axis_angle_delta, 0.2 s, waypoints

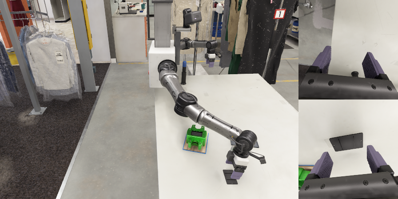R 366 -799 57, -17 -1 -98, 5 -100 0, 80. L 401 341 131, 0 0 -100, 17 -98 0, 74. Base. Camera 73 -1576 878, -10 86 -50, 99 10 -3

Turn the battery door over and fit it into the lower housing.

right position: -0.3 0.1 -2.8; rotation: 0.04 -1.00 0.00 8.8; gripper: 7.3
left position: 0.0 0.0 0.1
base: 0.0 0.0 0.0
